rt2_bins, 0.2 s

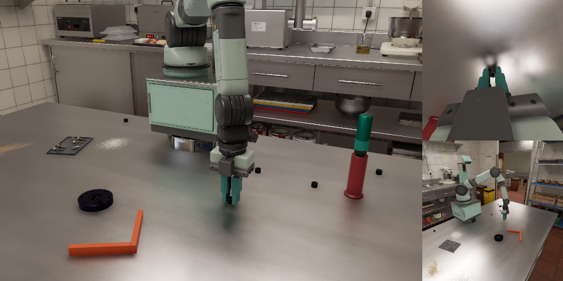R 339 275 22, 0 0 -100, -1 -100 0, 15. Camera 1083 568 480, -84 -40 -36, -42 91 0

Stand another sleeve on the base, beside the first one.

0 136 111 144 128 128 126 254
